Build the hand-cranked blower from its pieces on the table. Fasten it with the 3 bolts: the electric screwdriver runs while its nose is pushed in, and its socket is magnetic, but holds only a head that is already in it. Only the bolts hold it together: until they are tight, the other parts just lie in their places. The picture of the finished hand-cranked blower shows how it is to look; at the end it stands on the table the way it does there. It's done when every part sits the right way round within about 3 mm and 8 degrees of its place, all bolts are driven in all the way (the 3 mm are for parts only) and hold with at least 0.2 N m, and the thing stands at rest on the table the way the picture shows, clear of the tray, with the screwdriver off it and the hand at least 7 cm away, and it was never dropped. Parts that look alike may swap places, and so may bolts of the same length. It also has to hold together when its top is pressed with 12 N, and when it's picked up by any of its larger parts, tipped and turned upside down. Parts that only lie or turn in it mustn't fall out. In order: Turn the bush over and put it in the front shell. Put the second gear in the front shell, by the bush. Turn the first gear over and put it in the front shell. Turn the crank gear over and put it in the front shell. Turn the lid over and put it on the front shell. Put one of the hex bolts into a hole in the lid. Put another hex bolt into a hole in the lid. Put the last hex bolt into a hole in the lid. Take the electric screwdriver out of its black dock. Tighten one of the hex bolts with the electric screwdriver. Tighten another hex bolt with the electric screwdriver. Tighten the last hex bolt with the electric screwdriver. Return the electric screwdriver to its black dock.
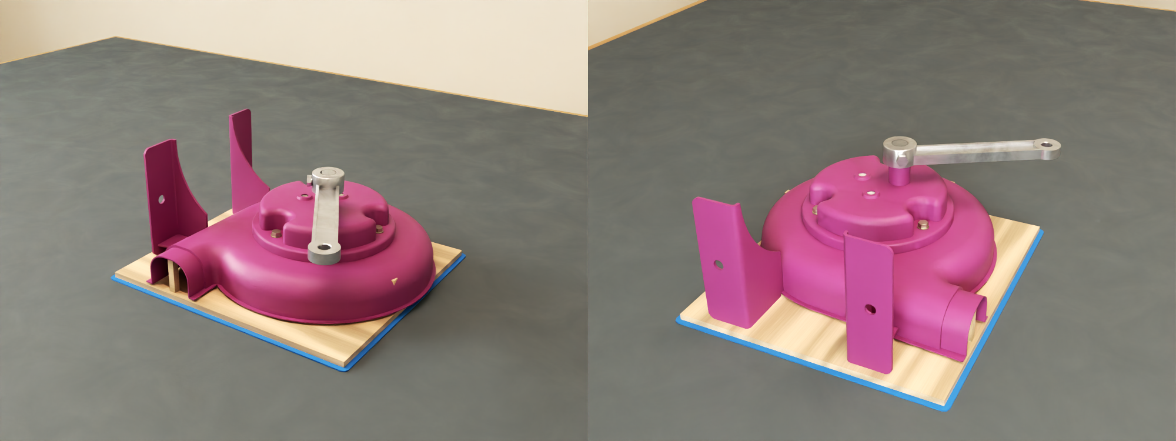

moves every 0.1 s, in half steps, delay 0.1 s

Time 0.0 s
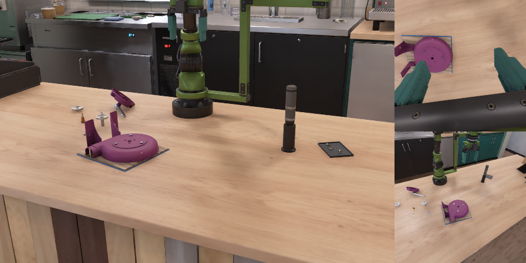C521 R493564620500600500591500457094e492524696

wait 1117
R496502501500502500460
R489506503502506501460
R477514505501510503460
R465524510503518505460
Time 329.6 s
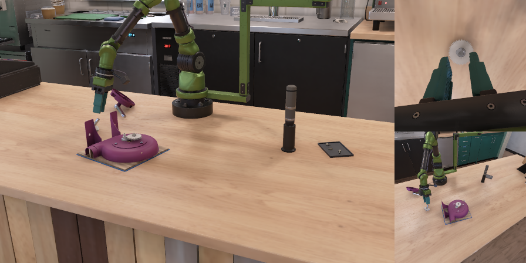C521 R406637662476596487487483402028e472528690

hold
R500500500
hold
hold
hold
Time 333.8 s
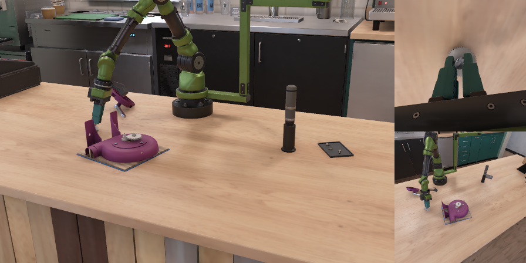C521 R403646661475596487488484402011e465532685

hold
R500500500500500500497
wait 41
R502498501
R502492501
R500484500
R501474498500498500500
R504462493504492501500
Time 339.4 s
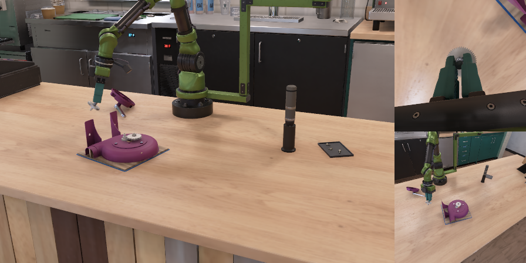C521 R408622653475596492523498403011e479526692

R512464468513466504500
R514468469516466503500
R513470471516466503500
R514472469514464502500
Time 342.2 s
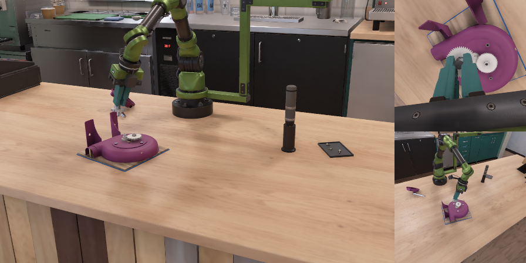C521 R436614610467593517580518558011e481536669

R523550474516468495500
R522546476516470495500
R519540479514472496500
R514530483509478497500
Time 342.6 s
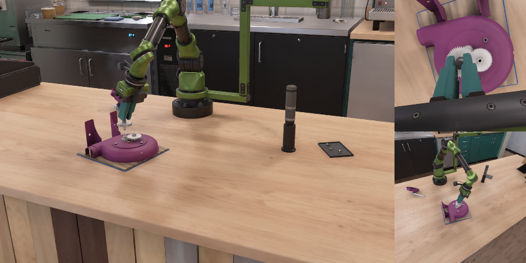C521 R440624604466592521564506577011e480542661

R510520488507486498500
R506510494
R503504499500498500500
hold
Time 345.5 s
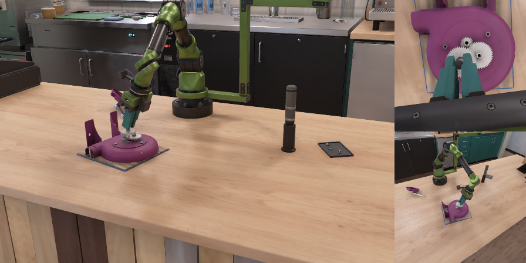C521 R443629602465591522554501584011e480544658

R498520499
R498518499500498500500
R500512500
R500506500
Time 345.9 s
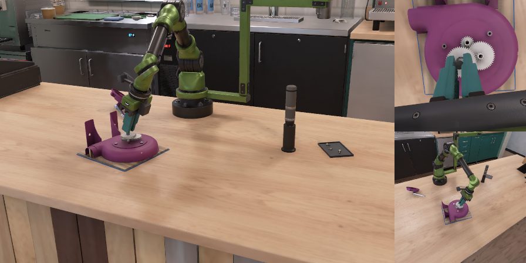C521 R442633602465591522553500585011e479546657

hold
hold
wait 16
R502500501
R501500503
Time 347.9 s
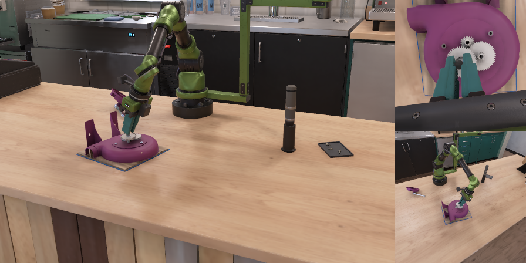C521 R442633602465591521553500585011e479546657

R501500503
R501500503
R502502501
R500504500
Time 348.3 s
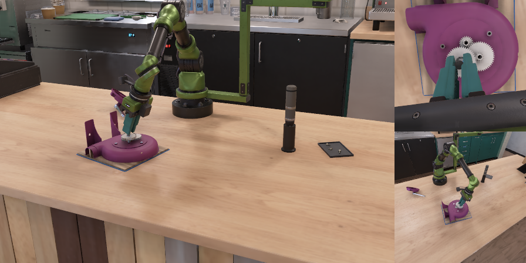C521 R443634602465591521553501585011e480545657

R500504500
hold
R500502500
hold
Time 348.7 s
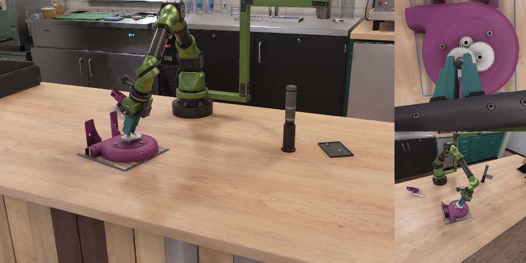C521 R443634602465591522553501585011e480546657

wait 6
R500500500500500500507
hold
hold
hold
hold
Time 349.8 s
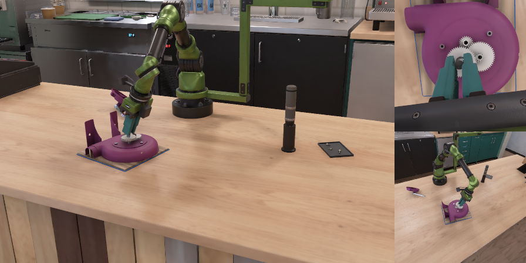C521 R443634602465591522553500585018e480546656

hold
R500498500
R500496500
R500490500
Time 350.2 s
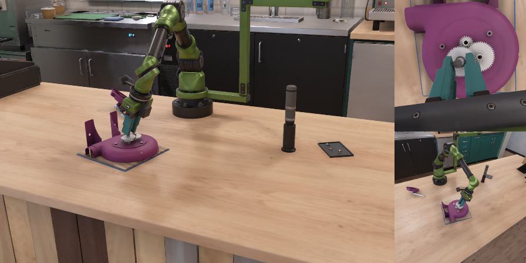C521 R443634602465591522553500585018e480546657

R500484500
R500478500
R500474500
R500474500
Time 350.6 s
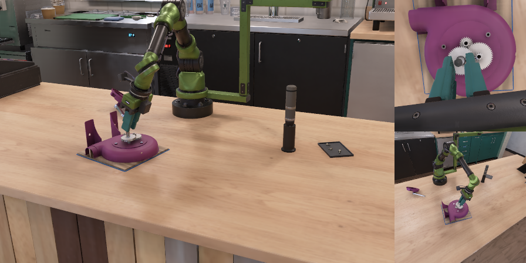C521 R443630602465591522553500585018e480545658

R500476500
R500482500
R500490500
hold
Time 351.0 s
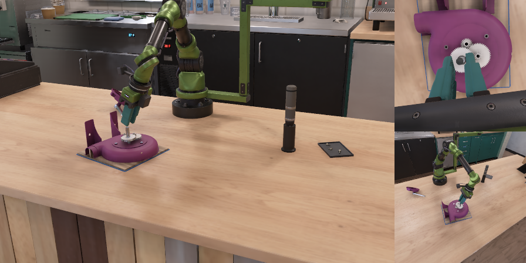C521 R443626602465591521553500585018e480543659

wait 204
R500500500500500500497
R496498507501502498500
R490494518501504496500
R478488537501508490507
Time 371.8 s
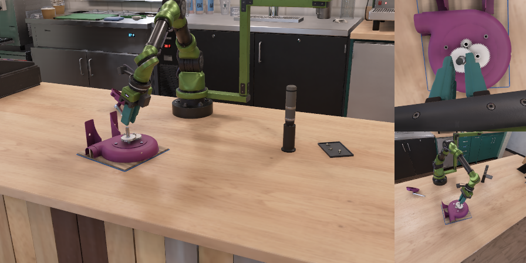C521 R442626603465591522553500585018e480543659

R465480556501512484514
R458476573500516479500
R457476583503520478497
R457482589504522474497
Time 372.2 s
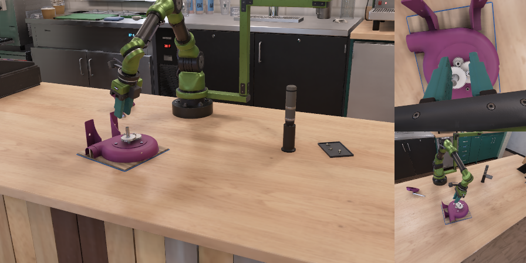C521 R436622614477594525560494580030e476538667

R457492591504522474500
R455500595506522475497
R452502600507522473500
R455506603507522473497
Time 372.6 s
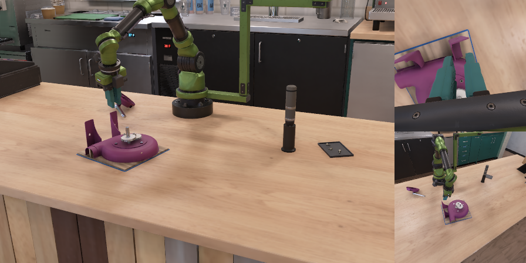C521 R426620633500596529569479569019e469535675

R461514603508522475497
R468518601508522475500
R471518600508520473500
R473522600510520474500
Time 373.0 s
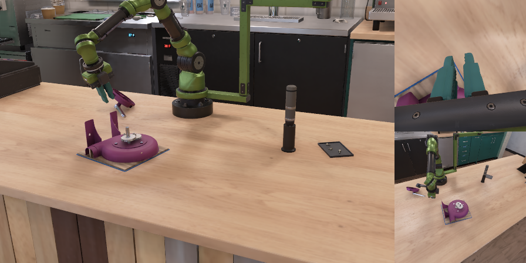C521 R418622655523592532574462556016e460536680

R475530599512520475500
R481536599512520475497
R486538598512520476500
R488542597512518476500
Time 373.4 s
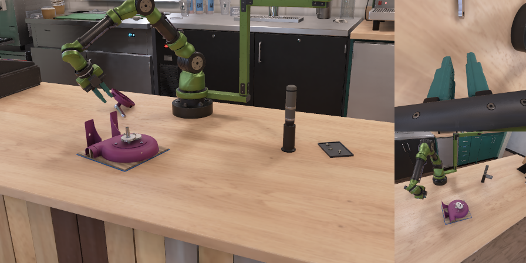C521 R413628677545583534572444541021e449542683

R488550597512518476500
R491552587511516478497
R494548572510514482500
R496536551509510486500
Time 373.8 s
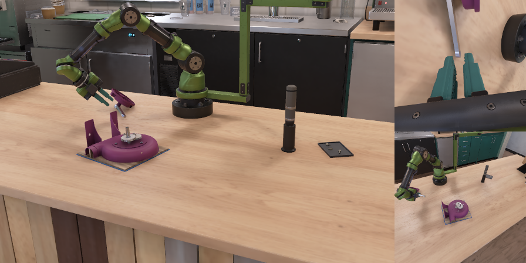C521 R410638697563570532565429526015e436552687

R498524533505506491500
R499512516503502497500
hold
hold
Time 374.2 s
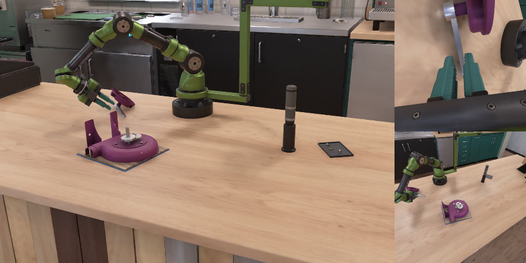C521 R410644705570564532561423520015e430559689

R500500500500500500500
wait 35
R506504502
R513510504
R521516507
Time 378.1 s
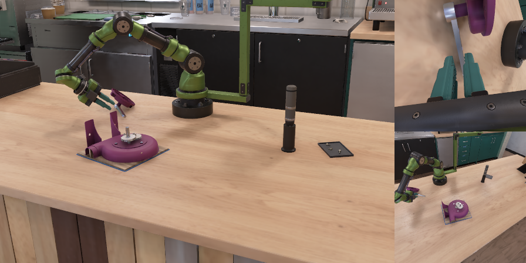C521 R410644705570564532561423519015e430559689

R523518507
R518516508
R513512506
R509510505
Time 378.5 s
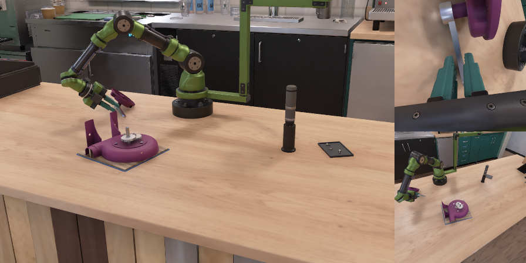C521 R415648707570564532561423519015e431558689

R510508503
R510508503
R510508503
R507506504500500500485
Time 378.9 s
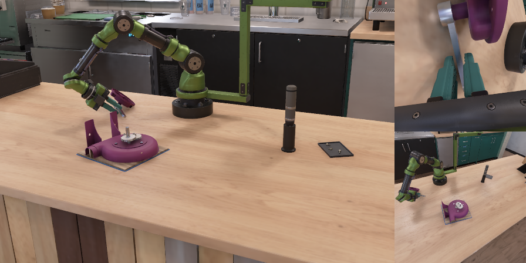C521 R417650708570564532561423519015e431558689

hold
hold
hold
hold
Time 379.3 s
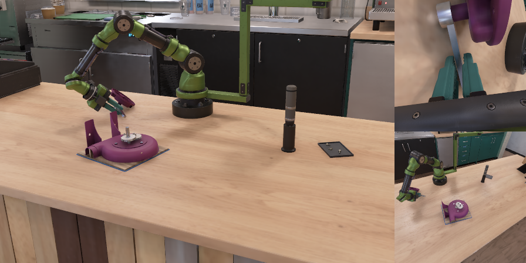C521 R418651708570564532561423519008e431558689

hold
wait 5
Re496498518
hold
R500500500
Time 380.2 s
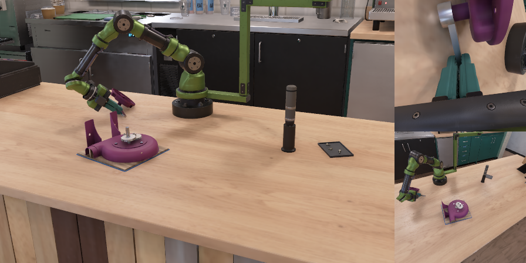C521 R418651708570564532561423519007e431558691

hold
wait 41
R500498500
R498494499
R498486499
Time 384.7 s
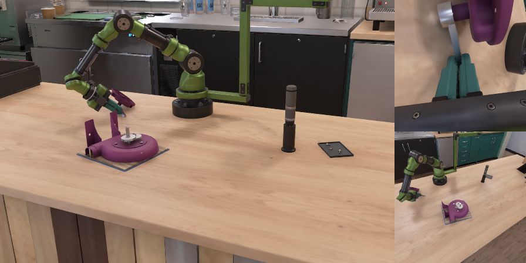C521 R418651708570564532561423520007e431557692

R500474500
R499464502
R499460502504500501500
R497460501507500504500
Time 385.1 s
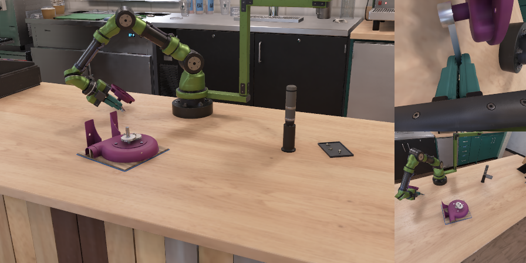C521 R417645709570564532561423520007e433554692

R496464501515500511500
R494468500522500517500
R492472498525502520500
R492474499529502522500
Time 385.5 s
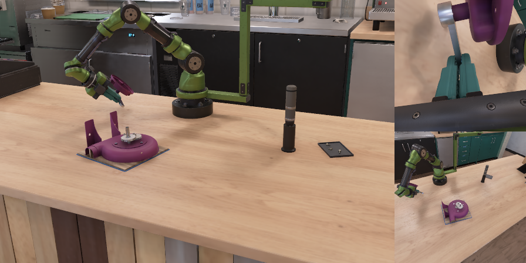C521 R417638708564567539569428511007e438549690

R489472501530502524500
R489472501528502525500
R489476501528502525500
R492478499527500527500
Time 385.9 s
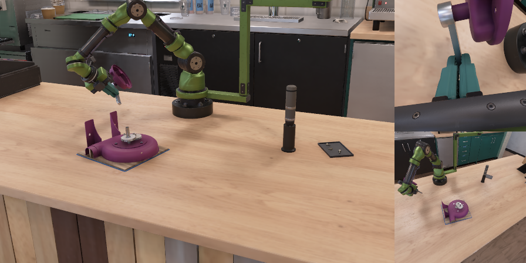C521 R414632708552568552581441496007e444545686

R492482498524500529500
R488482498523502528500
R488484498523502528500
R489484496522500530500
